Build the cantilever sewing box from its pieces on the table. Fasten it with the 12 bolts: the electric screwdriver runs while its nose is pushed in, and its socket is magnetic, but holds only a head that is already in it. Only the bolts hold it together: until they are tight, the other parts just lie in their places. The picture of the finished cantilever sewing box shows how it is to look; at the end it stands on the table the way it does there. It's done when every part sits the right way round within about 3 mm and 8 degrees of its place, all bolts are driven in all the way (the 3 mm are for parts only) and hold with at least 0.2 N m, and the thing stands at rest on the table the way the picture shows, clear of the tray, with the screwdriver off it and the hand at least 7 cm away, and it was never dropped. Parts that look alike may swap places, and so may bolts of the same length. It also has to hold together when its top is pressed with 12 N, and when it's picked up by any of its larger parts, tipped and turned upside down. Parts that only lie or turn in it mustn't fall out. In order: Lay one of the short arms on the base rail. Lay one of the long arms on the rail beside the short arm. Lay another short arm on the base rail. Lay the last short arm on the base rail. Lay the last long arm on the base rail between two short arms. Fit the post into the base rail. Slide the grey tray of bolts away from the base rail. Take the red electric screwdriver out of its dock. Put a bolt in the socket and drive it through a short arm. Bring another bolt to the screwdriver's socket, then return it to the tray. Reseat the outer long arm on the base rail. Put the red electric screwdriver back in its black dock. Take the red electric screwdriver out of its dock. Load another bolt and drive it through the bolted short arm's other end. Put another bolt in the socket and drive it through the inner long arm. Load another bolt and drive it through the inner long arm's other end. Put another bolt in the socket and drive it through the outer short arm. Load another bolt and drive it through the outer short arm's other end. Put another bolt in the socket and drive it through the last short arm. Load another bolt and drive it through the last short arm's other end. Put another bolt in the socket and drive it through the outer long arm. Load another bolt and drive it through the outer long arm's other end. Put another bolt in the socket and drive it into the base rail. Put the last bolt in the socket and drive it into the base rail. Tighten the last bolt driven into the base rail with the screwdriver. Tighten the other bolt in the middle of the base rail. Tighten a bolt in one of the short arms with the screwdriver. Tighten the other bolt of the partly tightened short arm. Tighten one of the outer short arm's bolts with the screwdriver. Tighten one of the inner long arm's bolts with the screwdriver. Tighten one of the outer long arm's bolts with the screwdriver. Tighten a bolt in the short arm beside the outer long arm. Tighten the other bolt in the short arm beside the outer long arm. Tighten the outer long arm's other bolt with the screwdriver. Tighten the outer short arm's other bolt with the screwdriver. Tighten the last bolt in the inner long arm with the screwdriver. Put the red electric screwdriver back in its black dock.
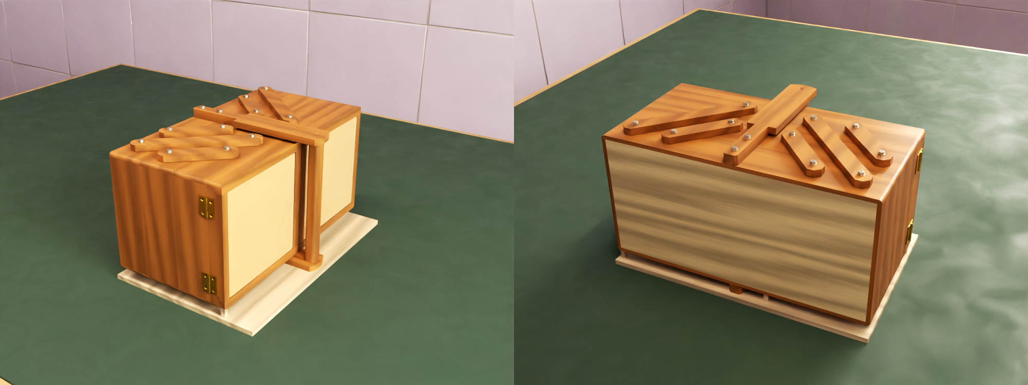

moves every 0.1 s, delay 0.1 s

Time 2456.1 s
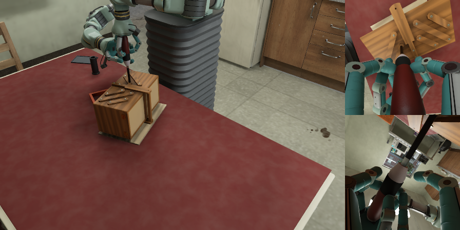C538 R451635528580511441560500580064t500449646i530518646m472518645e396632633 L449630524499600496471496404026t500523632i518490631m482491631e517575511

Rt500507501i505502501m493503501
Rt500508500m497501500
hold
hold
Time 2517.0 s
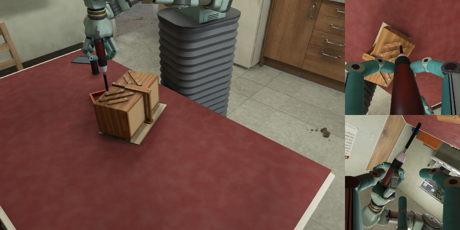C538 R428617512531512406595501531070t500457646i537522646m463522646e418617637 L433616484495600499422496438026t500523632i518490632m483491632e503566509

Lt501485489
Lt501485489
Lt501485489
Lt501485489
Lt501485489
Lt501485489
Lt501485489
Lt501485489
Lt501485489
Lt501485489
Lt501485489
Lt501485489
Lt501485489
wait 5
Lt501484489m514508490
Lt501484489
Li478515481
Lt501485489
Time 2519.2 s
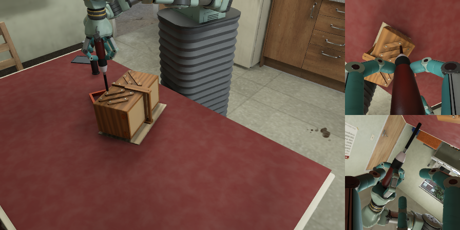C538 R428617512531512406595501531070t500457646i537522646m463522646e418617637 L433616484495600499422496438026t500523632i518489632m482491632e503566509

hold
hold
Li479515481
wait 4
Lt501484488
Lt501484488
Lt501484488
Lt501484488
Lt501484488m515507490
Lt501484488
Lt501484488
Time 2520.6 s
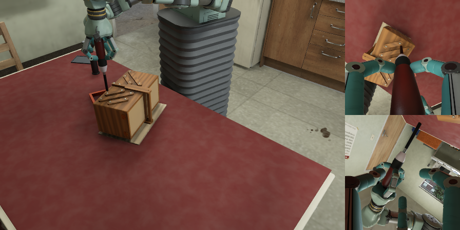C538 R428617512531512406595501531070t500457646i537522646m463522646e418617637 L433616484495600499422496438026t500523632i518490632m482491632e503566509

Lt501484488i480515481
Lt501484488
Lt501484488
Lt501484488
Lt501484488
Lt501484488
Lt501484488
Lt501484488
Lt501484488
Lt501484488
Lt501484488
Lt501484488
Lt501484488
R502500501 L502499503t501484488
R504505498 L502503504t501484488
R506512493 L503510506t501484488
R509521487 L503518508t501484488
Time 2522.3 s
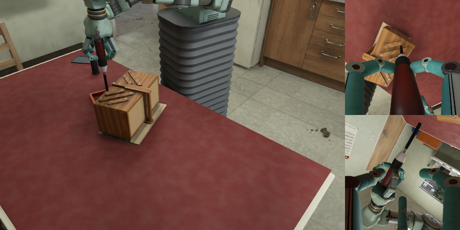C538 R428617511531512406595501531070t500457646i537522646m463522646e419617637 L433616485495600499422496438026t500523632i518490632m482491632e503566508

R510526483 L503522509499500500500t501484488
R510525483 L503521509t501484488
R508519487 L503516507t501484488
L503509506t501484488
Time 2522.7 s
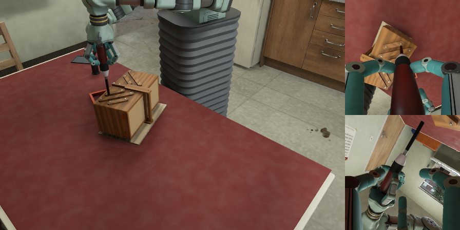C538 R430624507531512406595501532070t500457646i537522646m463522646e423622632 L434622486495600498422495438026t500523632i518490632m482491632e505569506

Lt501484488
Lt501484488
R501499502 L501498503t501484488
Lt501484488
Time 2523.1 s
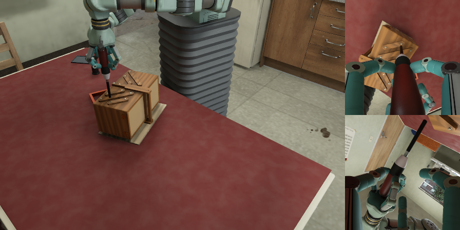C538 R431627504531511406595501532070t500457646i537522646m463522646e425624630 L434625487495600498422495438026t500523632i518490632m482491632e506570505

Lt501484488
Lt501484488
Lt501484488
Lt501484488
Lt501484488
Lt501484488
Lt501484488
Lt501484488
Lt501484488
Lt501484488m514507491
Lt501484488
Lt501484488
Lt501484488
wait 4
Li480516482
hold
hold
Li480516481
hold
hold
L501498502500495500500
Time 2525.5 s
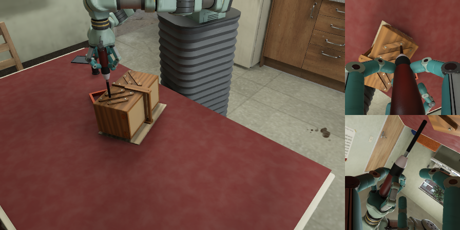C538 R431628504531512406595501531070t500457646i537522646m463522646e425624630 L434625487495600498422495438026t500523632i518490632m482491632e506571505

L501500501500483500500
L501502500499470500500
L500504499499457500500
L500505499499453500500
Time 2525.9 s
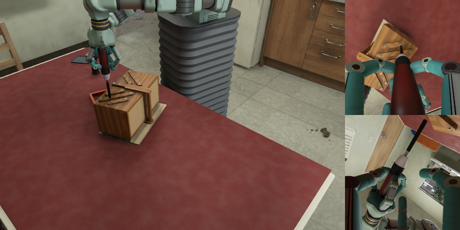C538 R431628504531512406595501531070t500457646i537522646m463522646e425624630 L434626487496600498430495429026t500523632i518490632m482491632e506571505

L500505499499454500500
L500504501500464500500
L500503501500481500500
L501502502500502500500
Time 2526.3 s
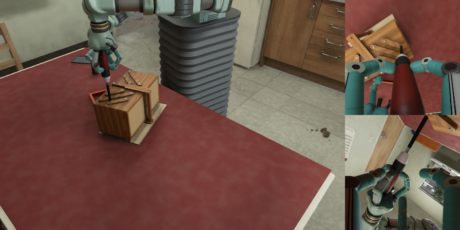C538 R431628504531512406595501531070t500457646i537522646m463522646e425624630 L434628486497600495469495405026t500523632i518490632m482491632e505573505

L502501502500528500500
L502500502499548500500
L503499501500562500500i480516482
L502499501500568500500
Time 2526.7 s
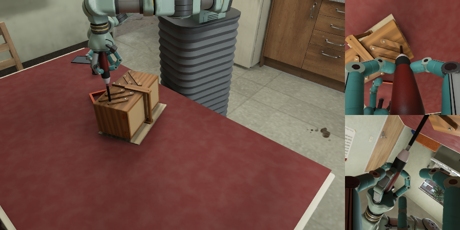C538 R431628504531512406595501531070t500457646i537522646m463522646e425624630 L434629486497600496449495414026t500523632i518490632m482491632e505573505

L502499501500570500500
L502499501500568501500
L502499501500561501500
Li480516481
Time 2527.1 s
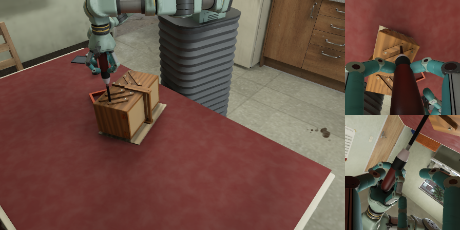C538 R431628504531512406595501532071t500457646i537522646m462524646e425624630 L434629485495600499409495460026t500523632i518490632m482491632e506572505

Rm502494500 L501497503500506500500
Rm501498500 L501497503499472500500i480515482
L501498504499450500500
L501498504500447500500i480516481
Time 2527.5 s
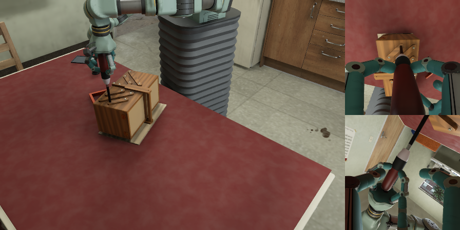C538 R431628504531512406595501532070t500457646i537522646m463521646e425624630 L434629485495600501402495482026t500523632i518490632m482491632e506572505

Rm499503501 L500498504500460501500
Rm496506502 L500498504500476500500i480515482
R504497500500500500500m493506502 L500498504
Rm498501500
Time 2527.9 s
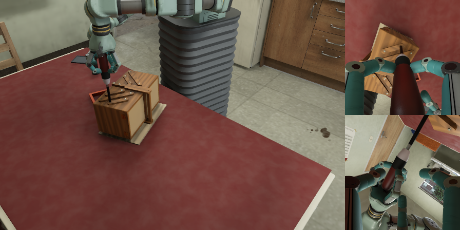C538 R431628504531511406595501532069t500457646i537522646m464521646e425624630 L434629485495600498419495441026t500523632i519490632m483490632e506573504

hold
Lt501484487
Lt501484487
hold
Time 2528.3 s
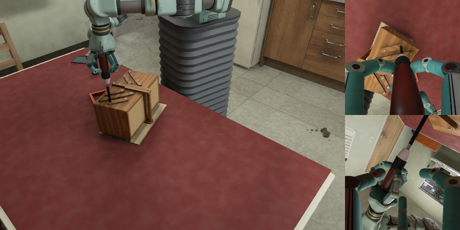C538 R431628504531511406595500531070t500457646i537522646m462522646e425624630 L434629486495600498422495438026t500523632i519490632m483491632e506573505

hold
hold
Li479515481
hold
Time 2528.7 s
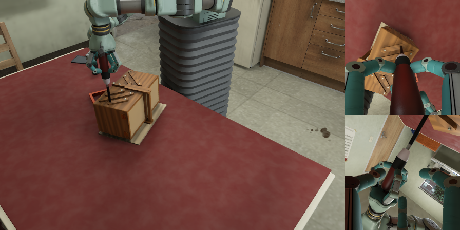C538 R431628504531511406595500531070t500457646i537522646m463522646e425624630 L434630486495600498422495438026t500523632i519490632m483491632e506573505

Li480515482
hold
hold
hold
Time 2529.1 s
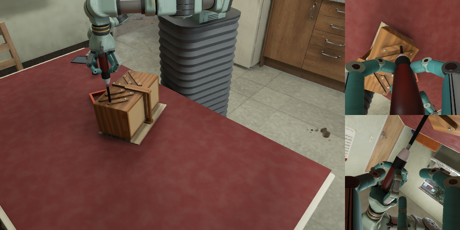C538 R431628504531511406595500531070t500457646i537522646m463522646e425624630 L434630486495600498422495438026t500523632i519490632m483491632e506573505

hold
hold
hold
hold
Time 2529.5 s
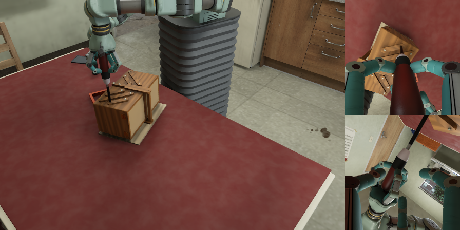C538 R431628504531511406595500531070t500457646i537522646m463522646e425624630 L434630486495600498422495438026t500523632i519490632m483491632e506573505

hold
hold
Lm513508491
hold
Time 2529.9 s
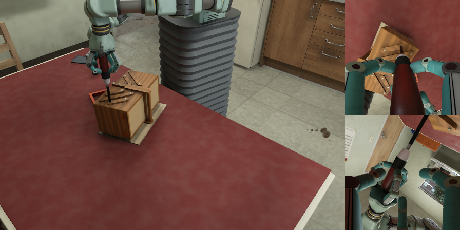C538 R431628504531511406595500531070t500457646i537522646m463522646e425624630 L434630486495600498422495438026t500523632i519490632m483491632e506573505

Li479515481
hold
hold
hold
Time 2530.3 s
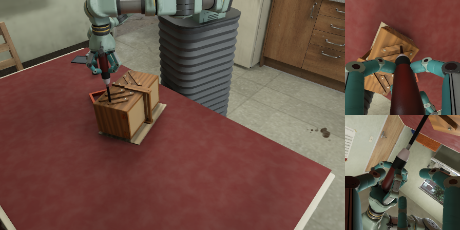C538 R431628504531511406595500531070t500457646i537522646m463522646e425624630 L434630486495600498422495438026t500523632i519490632m483491632e506573505

hold
hold
hold
hold
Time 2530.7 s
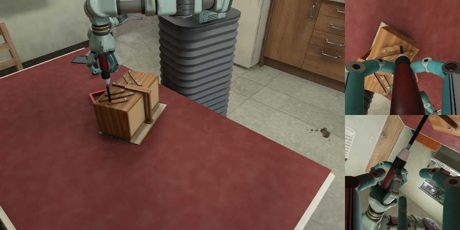C538 R431628504531511406595500531070t500457646i537522646m463522646e425624630 L434630486495600498422495438026t500523632i519490632m483491632e506573505

hold
hold
hold
hold
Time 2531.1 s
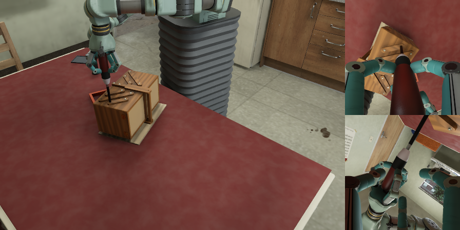C538 R431628504531511406595500531070t500457646i537522646m463522646e425624630 L434630486495600498422495438026t500523632i519490632m483491632e506573505

hold
hold
hold
hold
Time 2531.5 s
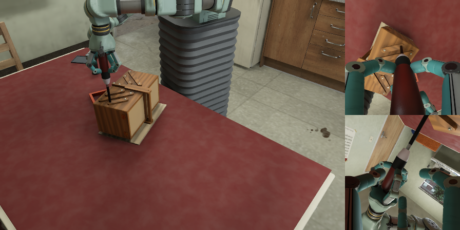C538 R431628504531511406595500531070t500457646i537522646m463522646e425624630 L434630486495600498422495438026t500523632i519490632m483491632e506573505

hold
hold
hold
hold
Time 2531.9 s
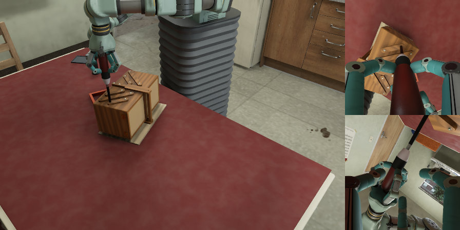C538 R431628504531511406595500531070t500457646i537522646m463522646e425624630 L434630486495600498422495438026t500523632i519490632m483491632e506573505

hold
hold
hold
hold
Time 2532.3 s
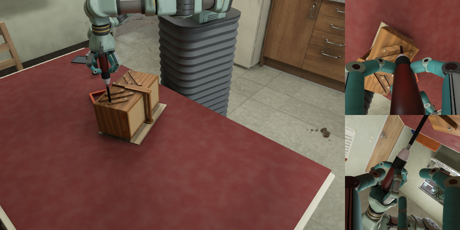C538 R431628504531511406595500531070t500457646i537522646m463522646e425624630 L434630486495600498422495438026t500523632i519490632m483491632e506573505

hold
hold
hold
hold
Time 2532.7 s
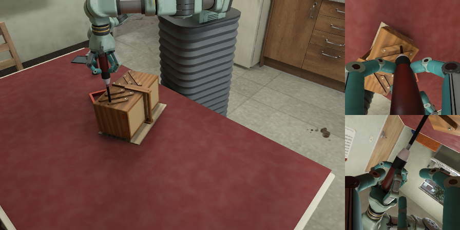C538 R431628504531511406595500531070t500457646i537522646m463522646e425624630 L434630486495600498422495438026t500523632i519490632m483491632e506573505

hold
hold
hold
Lt501483487
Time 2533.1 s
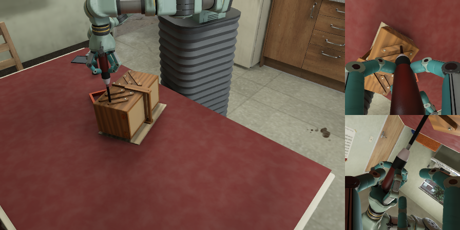C538 R431628504531511406595500531070t500457646i537522646m463522646e425624630 L434630486495600498422495438026t500523632i519490632m483491632e506573505

Lt501483487
Lt501483487
Lt501483487
Lt501483487
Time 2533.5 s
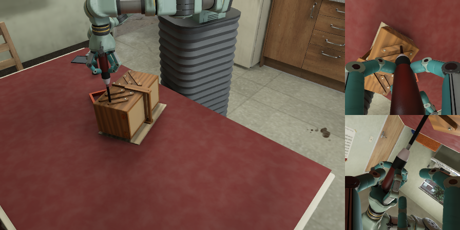C538 R431628504531511406595500531070t500457646i537522646m463522646e425624630 L434630486495600498422495438026t500523632i518490632m483491632e506573505

Lt501483487
Lt501483487i479514481
R501498501 Lt501483487
R503500497 L501499502t501483487
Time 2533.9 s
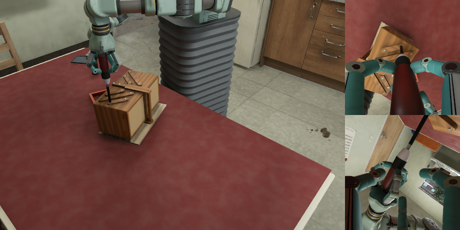C538 R431628504531511406595500531070t500457646i537522646m463522646e425624630 L434630486495600498422495438026t500523632i518490632m483491632e506573505

R505503490 L501500503t501483487i479515481
R509507481 L501501503t501483487
R511510473 L501503503t501483487
R513512468 L501504502i480514482
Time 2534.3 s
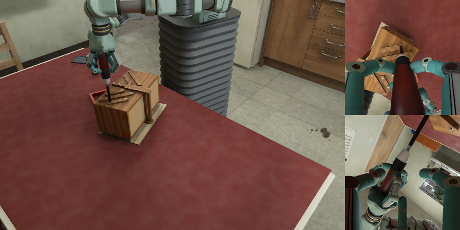C538 R432629501531511406595500532070t500457646i537522646m463522646e429625625 L434630486495600498422495438026t500523632i518490632m482491632e506573505

R512512465t500503500i498498500m503498500 L501505502
R512511469i496497500m504498500
R510508476t500512498i485491497m515491497 L501504502
R507505485t500522494i473484490m527484490 Li480514483
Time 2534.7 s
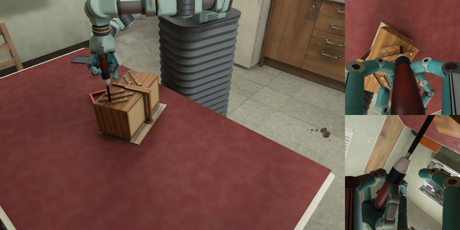C538 R435633491532511406595500532066t500459646i535520646m464521646e436625615 L434630486495600498422494438026t500523632i518490632m482491632e506573504

Rt500499501i502501501m499501501 L501503502
Rm490506503 Lt501484488i482514484
Rt500495502i508505505m492504505 L500502503t501484488i480514483m513508492
Rt500508498i490495498m505495499 Li481513484
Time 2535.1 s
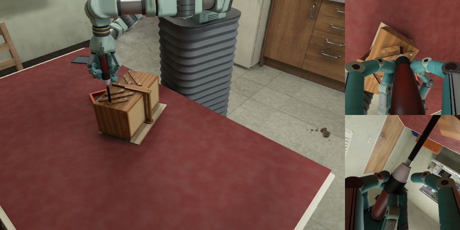C538 R436635487531511406595501531048t500464646i527515645m477515644e440624610 L434630485495600498422494438026t500523632i519490632m483491632e506573504

Rt500521494i475485490m521485491
R501498503t500529489i467481481m530479482 L501498502500500500500
Rt500527489i475485484 L501497501t501484488
Rt500530487i483487489m519486488 Lt501484488i479515482
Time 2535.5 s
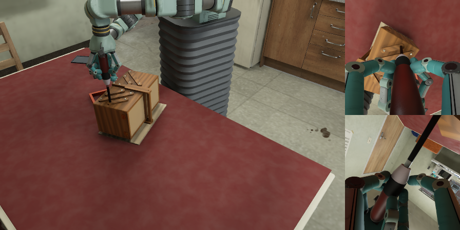C538 R436635487531511406595501531024t500467646i510509640m490510640e441624610 L434630486495600498422495438026t500523632i518490632m482491632e506573504

Rt500531486i486487491m510487493 Lt501484488
Ri487486491m509486494 Lt501484488
Rt500525490i491487493m504488496 L501499501t501484488i480514483
Rt500519494i499490498m497491500 Lt501484488i481514484
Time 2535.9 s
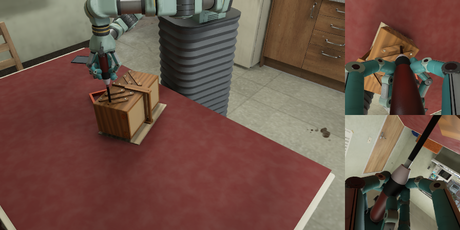C538 R436634487531511406595501531022t500468646i509509641m493510640e440624610 L434630486495600498422495438026t500523632i518490632m482491632e506573504

Rt500514496i505493501m490494503 Lt501484488i480514483
Rt500511497i509496502m486497504 Lt501484488
Rt500509498i511499504m486499505 L501501502t501484488i480515482
R503499504t500507498i511501503m487501504 L501504502t501484488
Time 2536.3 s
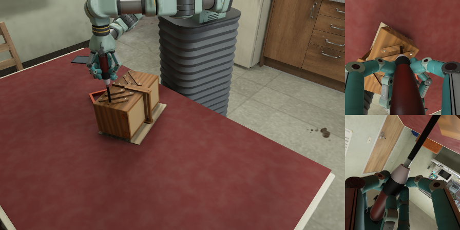C538 R436634487531511406595501531025t500466647i511508642m490509641e440624610 L434630485495600498422495438026t500523632i518490632m482491632e506573504

R503500504500500499500t500506498i509502503 L501506502t501484488
R504499504t500505499i505502502m495501502 Lt501484488i481514484
Rt500505499i501503501 Lt501484488
Rt500505499m496501501 Lt501484488
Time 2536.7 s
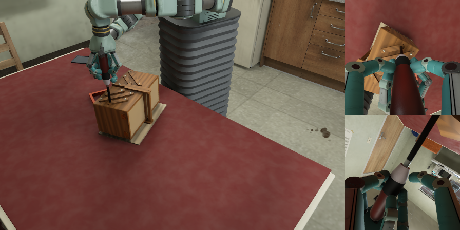C538 R436635487531511406595501531037t500465647i521510645m482511644e440624610 L434631486495600498422494438026t500523632i519490632m482491632e506573504

Rt500505499i506505501m490504502 Lt501484488
Rt500506499m488505502 Lt501484488
Rt500506498i496498499m500498500 Lt501484488
Rt500515495i483490493m514490494 Lt501484488
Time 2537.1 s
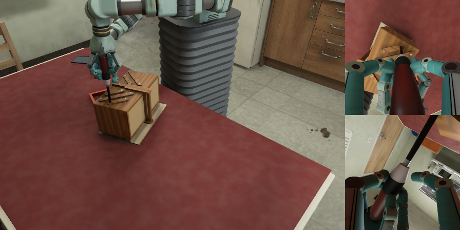C538 R437635488531511406595500531045t500464648i525514647m478515645e440624611 L434631485495600498422494438026t500523632i519490632m482491632e506573504

Rt500525491i471483485m526482487 Lt501484488
Rt500531486i470483479m530481480 Lt501484488
Rt500531487i480487486m521485485 L501504501t501484488i480514483
Rt500533486i482487487m513486490 L501504501t501484488
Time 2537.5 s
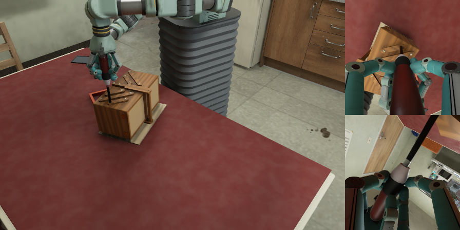C538 R437635487531511406595500531021t500466647i509507641m496508639e440624610 L434631486495600498422494438026t500523632i518490632m482491632e506573504

Rt500532487i482486487m509485492 Lt501484488
Rt500531486i482485486 Lt501484488
R503497503m509484491 Lt501484488i481514484
Ri483484486m508484491 Lt501484488i480516481m514508491
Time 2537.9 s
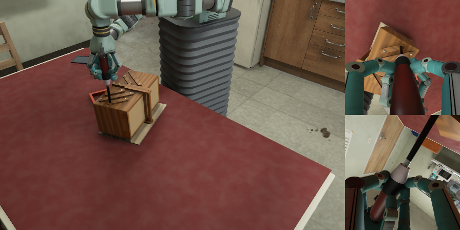C538 R436635487531511406595500531021t500466647i509507641m496508640e440624610 L434631485495600497422494438027t500522631i518489631m481491632e506574504

Rt500532486i484484486 Lt501484488
Rm507483491 Li482514485
Ri484483486
R503498503i485483486m506483491 L501504502
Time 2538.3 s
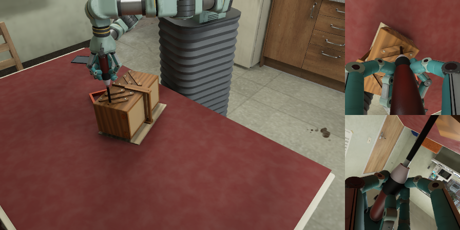C538 R436635487531511406595500531020t500466647i509507641m496508640e440624610 L434631485495600497422494438027t500522631i518489631m481491632e506574504

Rm506482492 Li481515483
Ri485483487m505482492
Li482515484m514508491
Rt500532485i486483487m504482492
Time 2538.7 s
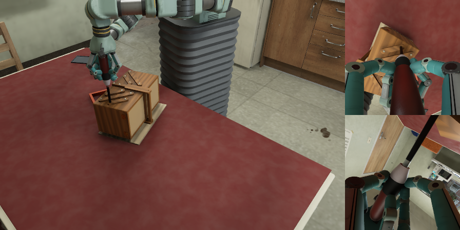C538 R437635487531511406595500531020t500465647i509507641m496508640e440624610 L434631485495600497422494438027t500522631i518489631m482491632e506574504

Ri486482487m504482493
Ri487482487m503482493
hold
Rm502482493
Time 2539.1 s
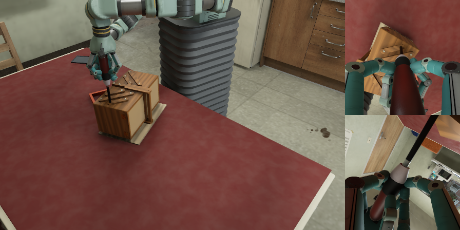C538 R437635487531511406595500531020t500465647i509506642m496507640e441624610 L434631485495600497422494438027t500522631i518489631m482491632e506574504

Rm501481494
Ri488482488
Rt500533485m500481494
Ri489482488m499481495
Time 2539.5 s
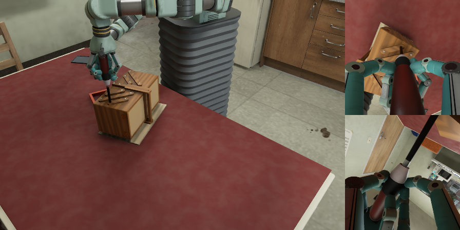C538 R437635487531511406595500531020t500465647i509506642m496507640e441625610 L434631485495600497422494438027t500522631i518489631m482491632e506574504

Rt500518494i493492495m501491498 L501502502m514507491
R502497503t500501500i499500500m501500500 L501499502
Rt500499500i501501500m499501500 L501498502
R502497503t500498500i502501500m498501500 L501498502
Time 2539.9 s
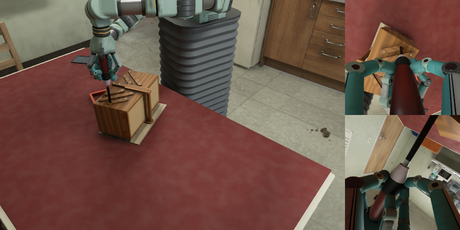C538 R437635487531511406595500531021t500464647i509506642m495507641e440625610 L434631485495600497422494438027t500522631i518490631m482491631e506574504

Rt500501500i501500500m499500500 L501498502i481515483
R501497503t500500499i502501500m498501500
Rt500491500i517510503m481509504
Rt500485499i523513504m473512505
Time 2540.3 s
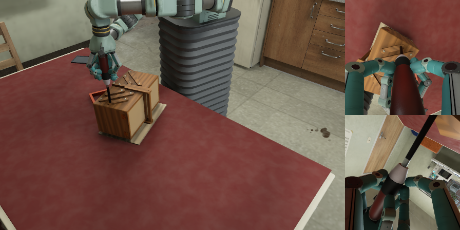C538 R437635487531511406595500532027t500461647i511508642m493509641e440624611 L434630485495600498422494438026t500522631i518489631m482491631e506573504

Ri522512504m474511505 Lm515507491
Rt500497500i514507502 Lt501484489
Rt500505500m491503501
Rt500508500 Li481516483
